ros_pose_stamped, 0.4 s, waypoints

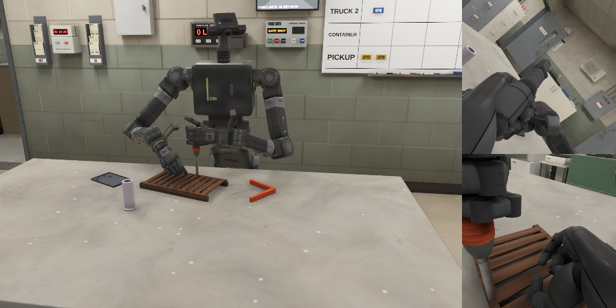R 493 -76 51, -4 58 -81, 91 37 21, 7, tips 17 31 106, 18 63 108, 7 44 74, -10 40 66, -22 40 59. L 405 -97 218, -42 -90 8, -90 41 -11, 0, tips 68 -94 80, 22 -39 71, 5 -33 62, -11 -32 61, -28 -42 72. Base. Camera 1930 341 618, -94 -15 -31, -16 99 -1
right_pose: {position: {x: 0.4930, y: -0.0759, z: 0.0512}, orientation: {x: -0.507, y: -0.806, z: -0.245, w: 0.180}}
right_gripper: {position: 0.0072}
right_thumb: {thumb_x: 0.0174, thumb_y: 0.0311, thumb_z: 0.1062}
right_index: {index_x: 0.0181, index_y: 0.0627, index_z: 0.1081}
right_middle: {middle_x: 0.0066, middle_y: 0.0439, middle_z: 0.0739}
right_ring: {ring_x: -0.0100, ring_y: 0.0404, ring_z: 0.0657}
right_little: {little_x: -0.0216, little_y: 0.0396, little_z: 0.0591}
left_pose: {position: {x: 0.4053, y: -0.0966, z: 0.2184}, orientation: {x: 0.332, y: -0.590, z: 0.428, w: 0.599}}
left_gripper: {position: 0.0000}
left_thumb: {thumb_x: 0.0678, thumb_y: -0.0941, thumb_z: 0.0798}
left_index: {index_x: 0.0216, index_y: -0.0390, index_z: 0.0707}
left_middle: {middle_x: 0.0051, middle_y: -0.0330, middle_z: 0.0620}
left_ring: {ring_x: -0.0112, ring_y: -0.0315, ring_z: 0.0609}
left_little: {little_x: -0.0281, little_y: -0.0416, little_z: 0.0716}
base: {forward: 0.0000, left: 0.0000, turn_left: 0.000}

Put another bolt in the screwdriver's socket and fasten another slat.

right_pose: {position: {x: 0.4931, y: -0.0759, z: 0.0512}, orientation: {x: -0.507, y: -0.807, z: -0.245, w: 0.181}}
right_gripper: {position: 0.0073}
right_thumb: {thumb_x: 0.0174, thumb_y: 0.0309, thumb_z: 0.1062}
right_index: {index_x: 0.0179, index_y: 0.0620, index_z: 0.1081}
right_middle: {middle_x: 0.0065, middle_y: 0.0437, middle_z: 0.0744}
right_ring: {ring_x: -0.0100, ring_y: 0.0404, ring_z: 0.0659}
right_little: {little_x: -0.0213, little_y: 0.0396, little_z: 0.0586}
left_pose: {position: {x: 0.4058, y: -0.0963, z: 0.2163}, orientation: {x: 0.332, y: -0.588, z: 0.427, w: 0.601}}
left_thumb: {thumb_x: 0.0648, thumb_y: -0.0953, thumb_z: 0.0801}
left_index: {index_x: 0.0217, index_y: -0.0405, index_z: 0.0653}
left_middle: {middle_x: 0.0050, middle_y: -0.0364, middle_z: 0.0568}
left_ring: {ring_x: -0.0113, ring_y: -0.0338, ring_z: 0.0567}
left_little: {little_x: -0.0282, little_y: -0.0417, little_z: 0.0696}
base: {forward: 0.0000, left: 0.0003, turn_left: 0.000}
